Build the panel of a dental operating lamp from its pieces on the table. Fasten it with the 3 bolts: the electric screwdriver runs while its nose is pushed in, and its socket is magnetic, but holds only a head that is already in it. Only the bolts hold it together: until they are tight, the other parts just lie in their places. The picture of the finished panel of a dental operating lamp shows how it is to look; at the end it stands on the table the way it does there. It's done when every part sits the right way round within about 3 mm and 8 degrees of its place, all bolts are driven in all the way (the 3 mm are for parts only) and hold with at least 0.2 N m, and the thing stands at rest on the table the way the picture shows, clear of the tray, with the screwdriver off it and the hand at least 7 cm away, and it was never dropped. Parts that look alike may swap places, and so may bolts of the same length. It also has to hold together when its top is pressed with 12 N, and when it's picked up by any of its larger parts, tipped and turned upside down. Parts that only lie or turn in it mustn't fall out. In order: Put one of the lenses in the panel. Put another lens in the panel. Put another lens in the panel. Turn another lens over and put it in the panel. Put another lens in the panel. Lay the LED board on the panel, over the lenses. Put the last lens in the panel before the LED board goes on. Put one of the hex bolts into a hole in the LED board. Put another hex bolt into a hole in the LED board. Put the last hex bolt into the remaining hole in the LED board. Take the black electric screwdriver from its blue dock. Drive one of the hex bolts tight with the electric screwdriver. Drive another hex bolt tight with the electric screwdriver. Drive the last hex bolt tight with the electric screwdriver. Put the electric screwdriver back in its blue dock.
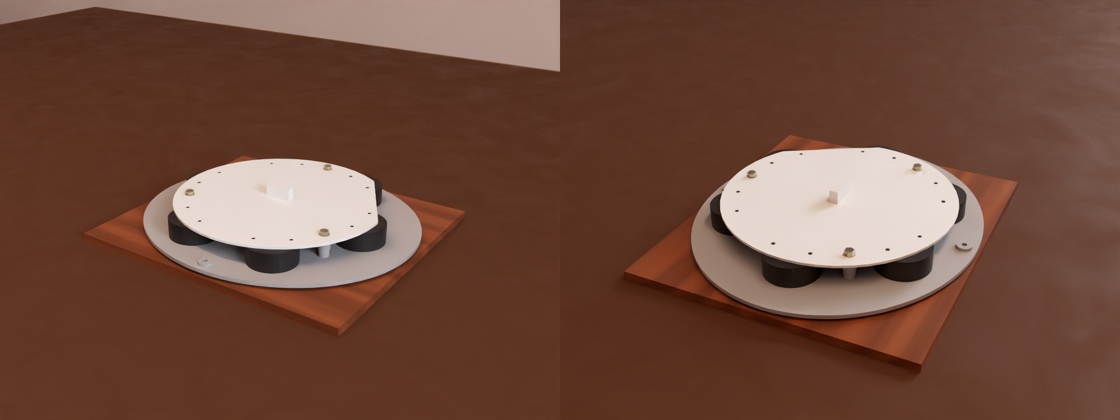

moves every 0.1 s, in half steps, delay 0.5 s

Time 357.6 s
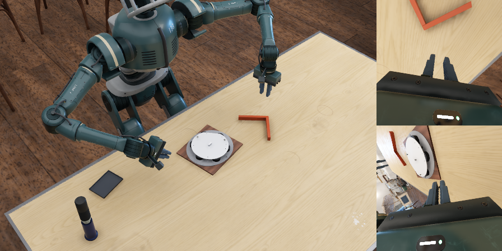C545 R471840546550572548454570445006e374786541 L575838630501600500422501563022e571770704

R552492513477472452500
R552494513475474450500
R553494510473474451500
R553494510473476451500
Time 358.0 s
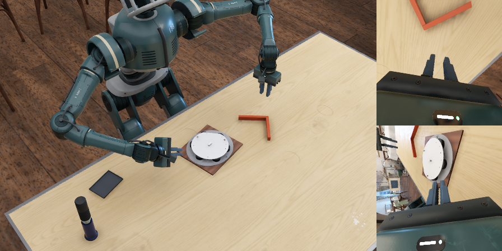C545 R483839548558560554495569428006e380792540 L575838630501600500422501563022e571770704

R549494509473480451500
R545498509475482452500
R543502509475484456500
R535510508480490466500
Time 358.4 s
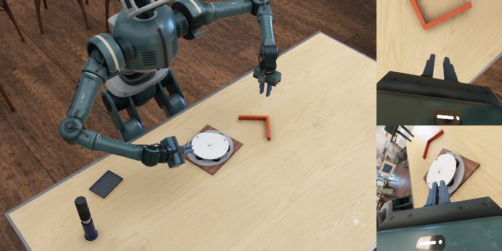C545 R495838551567547558538546420006e387799540 L575838630501600500422501563022e571770704

R525524505486494477500
R512534501493496487500
R506536499
R500534500
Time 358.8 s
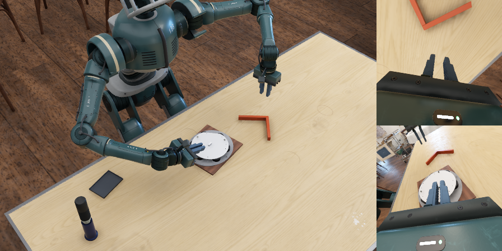C545 R506837553572533561561512422006e395809542 L575838630501600500422501563022e571770704

R500526500
R500516500
hold
hold
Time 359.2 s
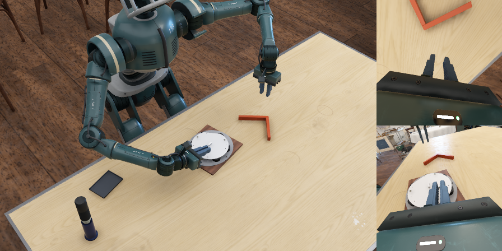C545 R511843554574527562565495424006e401815546 L575838630501600500422501563022e571770704

hold
hold
hold
hold
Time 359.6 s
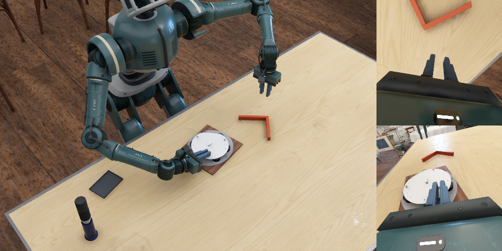C545 R511847554574527562565495424006e402818547 L575838630501600500422501563022e571770704

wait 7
R500502500
R502506500
R502508500
R500508500
R500508500
R500506500
hold
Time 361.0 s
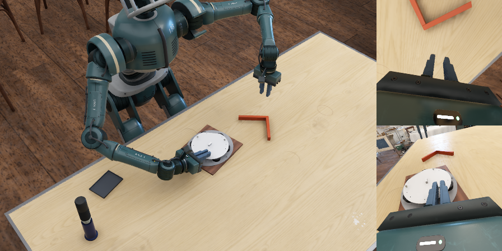C545 R511847554574527562565495424006e402818547 L575838630501600500422501563022e571770704

hold
hold
hold
R500506500
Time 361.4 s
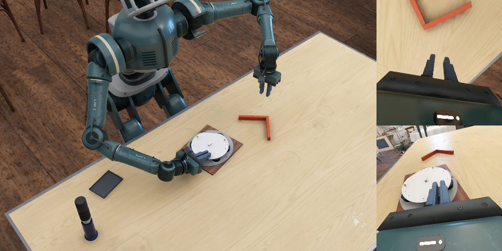C545 R511849554574527562565495424006e403818548 L575838630501600500422501563022e571770704

hold
R500504500
hold
hold
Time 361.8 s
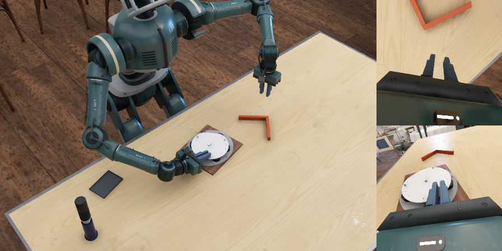C545 R511849554574527562565494424006e403819548 L575838630501600500422501563022e571770704

hold
hold
hold
hold
